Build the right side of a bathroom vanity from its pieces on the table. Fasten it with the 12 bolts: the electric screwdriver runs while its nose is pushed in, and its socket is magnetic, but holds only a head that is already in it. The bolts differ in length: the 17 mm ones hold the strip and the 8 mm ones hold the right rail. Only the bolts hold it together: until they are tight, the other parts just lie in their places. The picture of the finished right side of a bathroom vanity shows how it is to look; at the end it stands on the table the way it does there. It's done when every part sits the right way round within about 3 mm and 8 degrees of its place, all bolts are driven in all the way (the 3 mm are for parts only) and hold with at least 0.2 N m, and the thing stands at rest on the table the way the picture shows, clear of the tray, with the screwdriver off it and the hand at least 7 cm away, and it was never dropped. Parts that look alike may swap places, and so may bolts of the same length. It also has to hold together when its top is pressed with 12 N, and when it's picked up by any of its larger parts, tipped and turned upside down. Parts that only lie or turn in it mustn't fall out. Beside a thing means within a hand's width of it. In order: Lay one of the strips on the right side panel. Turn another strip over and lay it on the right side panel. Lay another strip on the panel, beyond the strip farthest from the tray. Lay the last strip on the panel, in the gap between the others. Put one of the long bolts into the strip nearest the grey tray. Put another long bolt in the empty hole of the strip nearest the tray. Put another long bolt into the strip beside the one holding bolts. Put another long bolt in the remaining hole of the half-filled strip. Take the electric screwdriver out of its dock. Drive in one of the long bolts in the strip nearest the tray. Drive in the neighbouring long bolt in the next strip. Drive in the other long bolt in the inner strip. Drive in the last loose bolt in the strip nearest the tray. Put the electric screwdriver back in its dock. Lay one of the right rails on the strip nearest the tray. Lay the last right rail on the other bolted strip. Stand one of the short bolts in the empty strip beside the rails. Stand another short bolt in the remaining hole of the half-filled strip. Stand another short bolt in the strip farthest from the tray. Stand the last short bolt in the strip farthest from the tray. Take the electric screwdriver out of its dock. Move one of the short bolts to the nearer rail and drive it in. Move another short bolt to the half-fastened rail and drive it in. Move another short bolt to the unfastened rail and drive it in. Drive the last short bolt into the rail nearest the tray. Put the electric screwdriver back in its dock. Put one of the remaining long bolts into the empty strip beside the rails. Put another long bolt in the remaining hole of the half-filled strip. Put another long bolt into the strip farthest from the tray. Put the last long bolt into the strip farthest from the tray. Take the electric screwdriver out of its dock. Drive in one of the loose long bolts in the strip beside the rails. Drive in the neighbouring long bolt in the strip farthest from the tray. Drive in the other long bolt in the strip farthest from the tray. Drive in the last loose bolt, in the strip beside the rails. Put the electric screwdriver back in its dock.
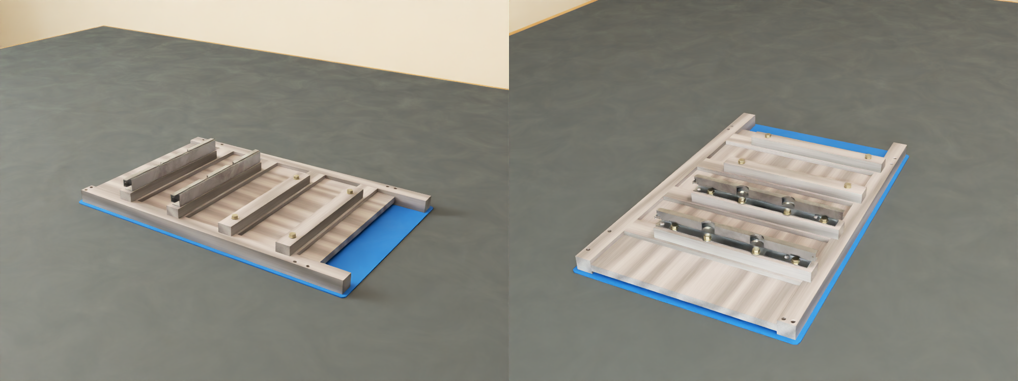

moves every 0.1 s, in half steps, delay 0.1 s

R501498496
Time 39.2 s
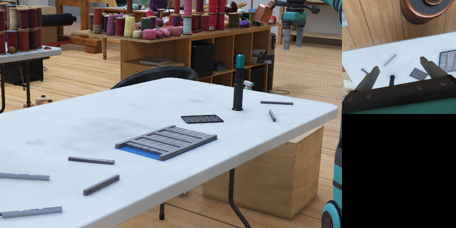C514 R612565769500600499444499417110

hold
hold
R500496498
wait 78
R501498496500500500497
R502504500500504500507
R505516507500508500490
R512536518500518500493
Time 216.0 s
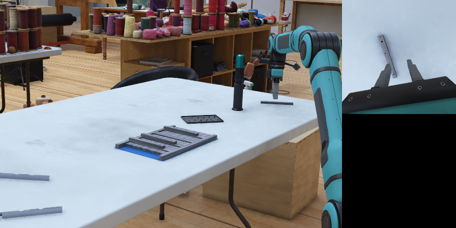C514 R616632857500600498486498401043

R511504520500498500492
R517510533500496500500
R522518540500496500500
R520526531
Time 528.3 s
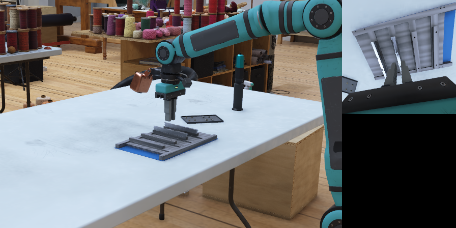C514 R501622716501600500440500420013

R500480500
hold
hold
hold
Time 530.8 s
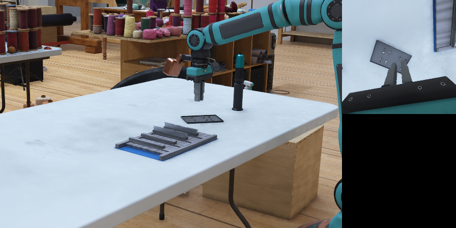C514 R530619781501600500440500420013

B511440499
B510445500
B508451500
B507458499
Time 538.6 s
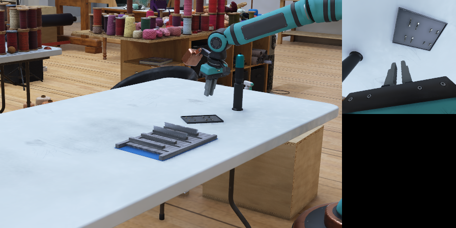C514 R538621806483596524423503436013

R463520438534528527500
R468520445531526523500
R471518447531524521500
R471518447532524519500
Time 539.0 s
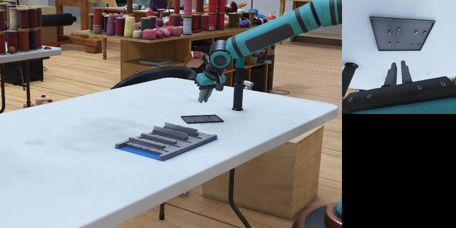C514 R532624796476586546413502451013

R473518448532524517500
R473518448532524517500
R475526448534526515500
R473534448534526515500
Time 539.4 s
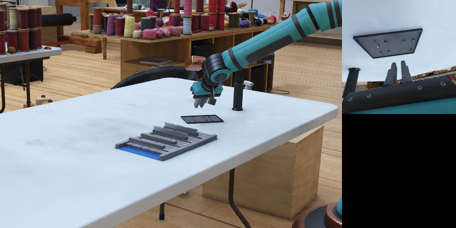C514 R528627788476573563407501463013

R480540459527520510500
R488540474517512507500
R496528487
R501516496504502503500
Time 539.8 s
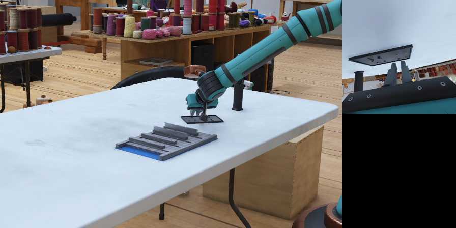C514 R524633782479562575404500473013

hold
hold
hold
hold
hold
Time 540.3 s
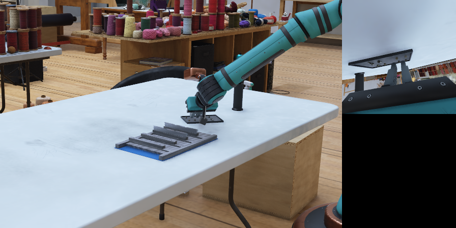C514 R524635782479561576404500473013

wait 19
R502502500
R504506499
R504510499
R504510499
R502508498
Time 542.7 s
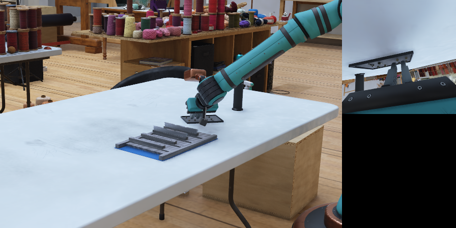C514 R524636782479561576404500473013

hold
hold
hold
R502498500
R502498500500500500487
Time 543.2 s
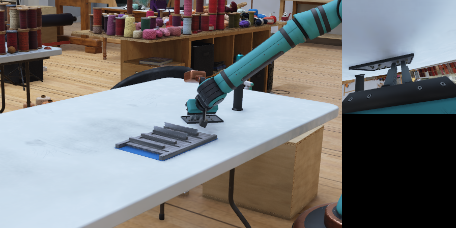C514 R524637781479561576404500473013

hold
hold
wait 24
R502494500
R502480498498502500500
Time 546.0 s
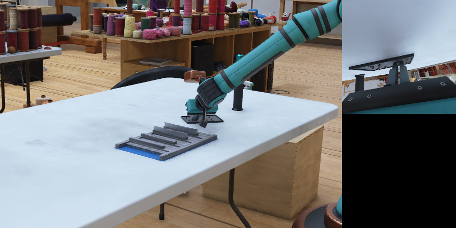C514 R524637781479561576404500473006

R499464490494504499500
R497450467484508498500
R491448440472516496500
R483454409456524494500
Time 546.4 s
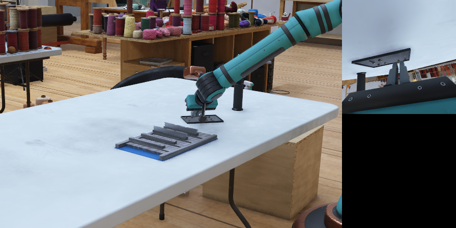C514 R524632779481565574403500476006

R476466385444530494500
R473474369438532497500
R468478358433534500500
R467480356433534504500
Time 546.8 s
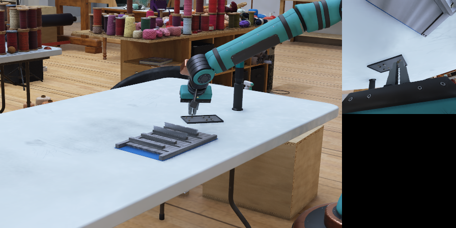C514 R521627762493583555400498491006

R465482351430536508500
R463486353432536510500
R463490353432536512500
R461494353431536514500
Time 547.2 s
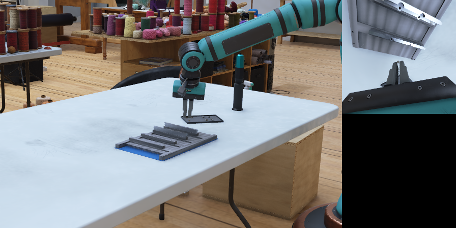C514 R515625739498597523401495512006

R461496353431536516500
R459496354434536521500
R460500363438534523500
R465510380448530525500
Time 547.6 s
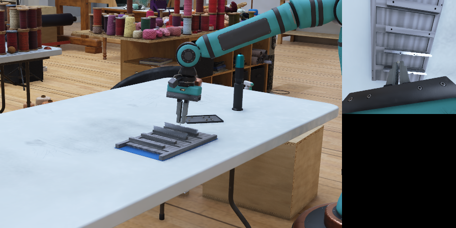C514 R509626716490599489406494532006

R471520407458524522500
R482530441472518514500
R491532468
hold
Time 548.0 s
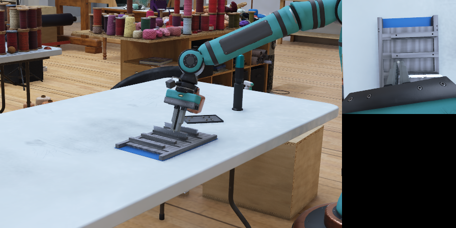C514 R505629701478593471411493545006

hold
R502502498500500502500
hold
hold
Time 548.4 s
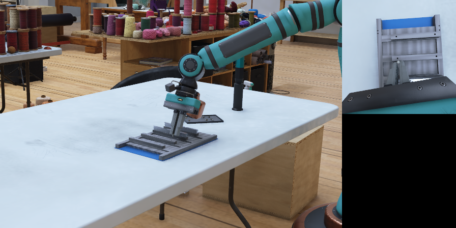C514 R504631700477592469412494547006

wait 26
R500498498
R499500496
R497502492
R497502490
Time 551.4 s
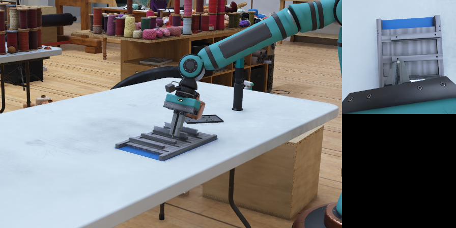C514 R504632700477592469412493546006

R497502490
R497504492
R499504494
hold
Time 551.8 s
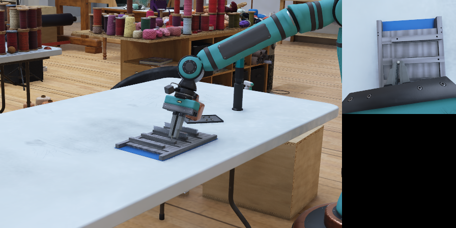C514 R503633698477592469412493546006

R502502500
R502500500
R502502500
hold
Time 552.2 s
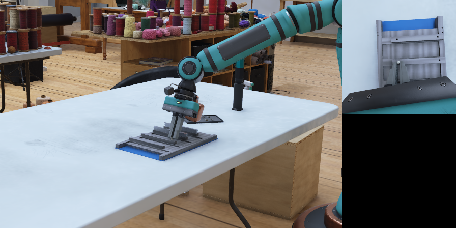C514 R503633698477592469412493546006

R502502500
hold
hold
hold
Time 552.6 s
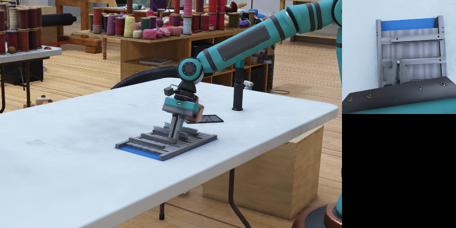C514 R503634698477592469412493546006

R502498500
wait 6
R502496500500500500514
R502496500500500500504
hold
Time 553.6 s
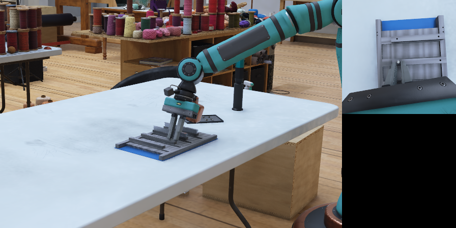C514 R503634698477592469412493546015

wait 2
R502492500
R502484500500500500504
R502474500
R502468500
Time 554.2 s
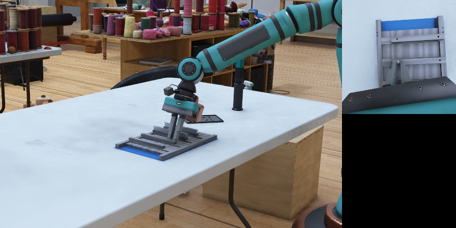C514 R503634698477592469412494546014

R502468500
R502474500
R502482500
R502488500500500502504
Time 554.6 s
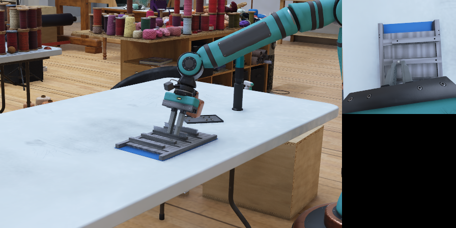C514 R503629698477592469412494546014

hold
R502494500500500502497
R502496500500500500500
hold
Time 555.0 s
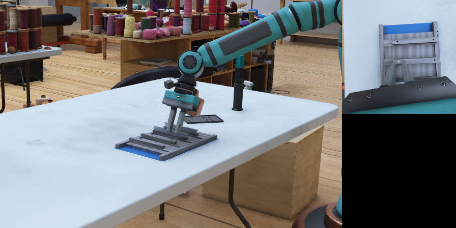C514 R503628698477592469412493546015

hold
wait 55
R503488507502500500500
R506474513504498499500
R511470538513492494500
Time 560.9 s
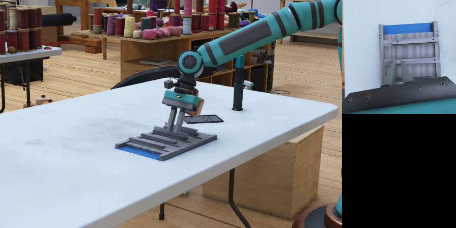C514 R503628698477592469412493546015

R518480571526486490500
R523494606541478486500
R527506631549474483500
R529510648557472482500
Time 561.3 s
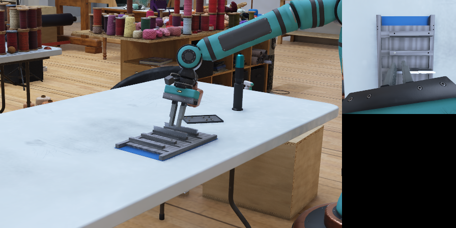C514 R505625707482596478409492540015

R530512656561472483503
R529512658563470485500
R529510660564470489500
R529508660564470491496
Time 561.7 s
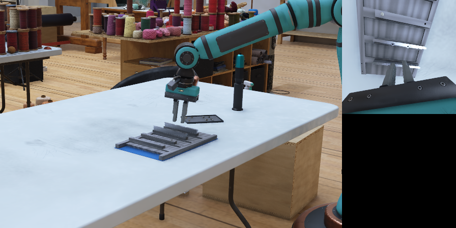C514 R509627730492599507403491523018

R527506660565470495495
R525504657565470497500
R523504659564470501500
R521502657564470505500
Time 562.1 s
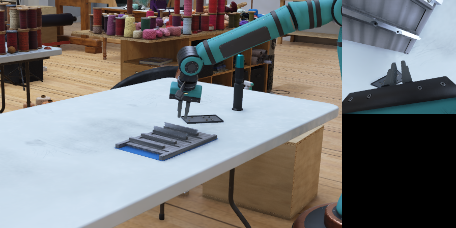C514 R512629755492592538401490504013

R520500653564470507500
R518504640559470509500
R517514620553474510500
R513526589539480508500
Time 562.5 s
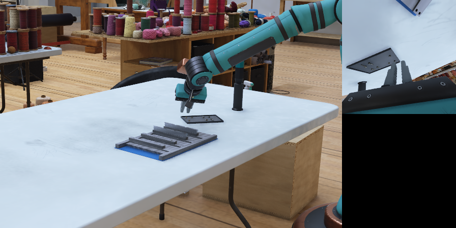C514 R515629779481575564402489484013

R508534554525488506500
R504532525
hold
R504508503
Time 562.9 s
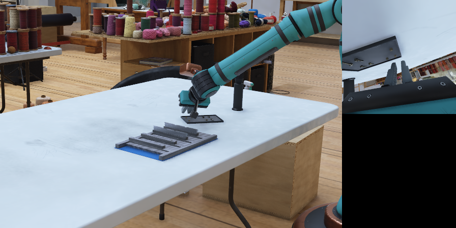C514 R516634790473562574404489474013

hold
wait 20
R502498500
R502502498
R502506498
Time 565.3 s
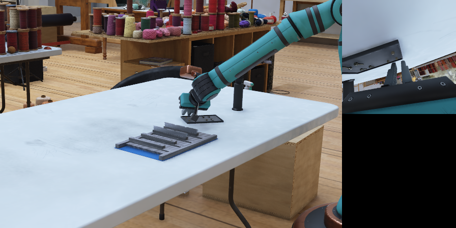C514 R516635791472561574404489474013

R505508497
R505508497
R505506497
R502504498
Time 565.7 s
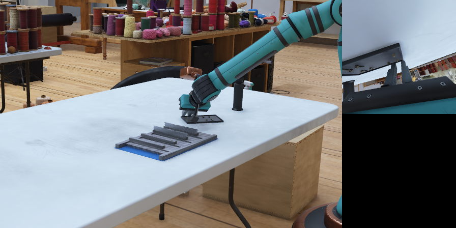C514 R516636790472561574404489474013

R502502500
R502500500
hold
R502498500500498502487
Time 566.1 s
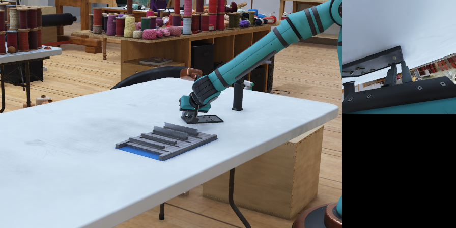C514 R516637790472561574404489474013

hold
hold
R502498500500500500500
hold
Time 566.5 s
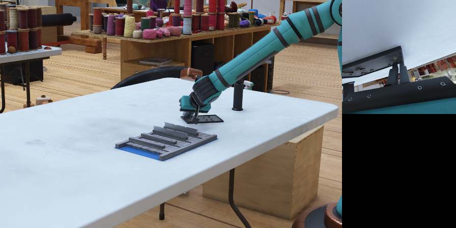C514 R516637790472561574404488473006

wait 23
R502488498
R503474496498502500500
R498458486492506499500
R489446466482512495500
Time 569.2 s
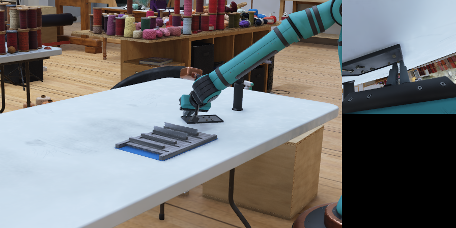C514 R516636790472561574404488474006

R476448440469518493500
R464458412455526491500
R455470390443532492500
R449476377436534493500
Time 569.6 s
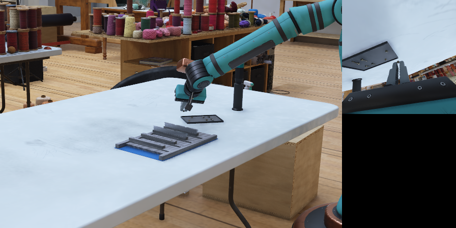C514 R513629780482574565402488486006

R444480371434534496500
R441482368431536500500
R439484368431536504500
R437488365430536506500
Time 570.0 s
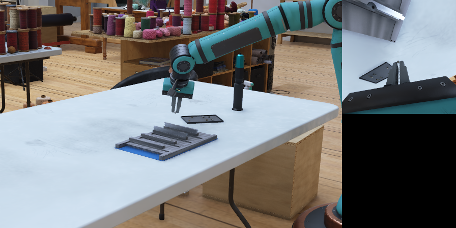C514 R504626760493592538401489509006

R437492367430536510500
R435494367432538512500
R434496369433538514500
R434496369435538519500
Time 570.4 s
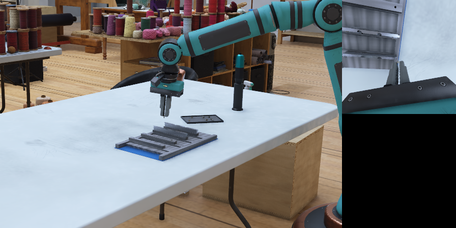C514 R494625739493600504405492532006

R441504380440534522500
R448514399448530521500
R462524428463522517500
R476532456476514511500
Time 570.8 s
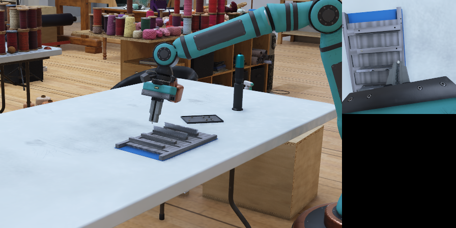C514 R485627721482595476413496550006

R489530478
R497520492495504503500
hold
hold
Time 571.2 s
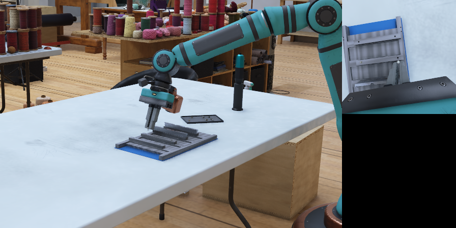C514 R483631717477593470416497554006

hold
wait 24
R500498498
R499500494
R497502492
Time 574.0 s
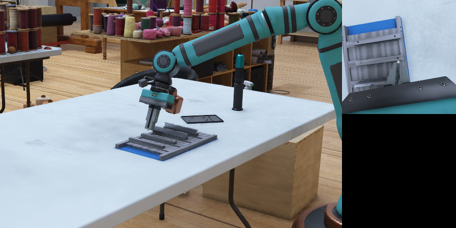C514 R483632717477593470416496554006

R495504491
R495504491
R495504491
R497502493
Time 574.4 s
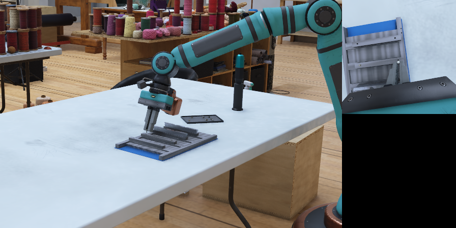C514 R482633715477593470416496554006

R499502496
hold
R502500500
hold
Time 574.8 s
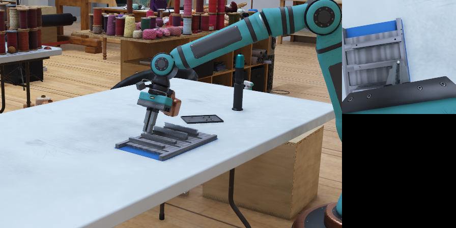C514 R481634714477593470416496554006

R502500500
R502500500
R502502500
hold
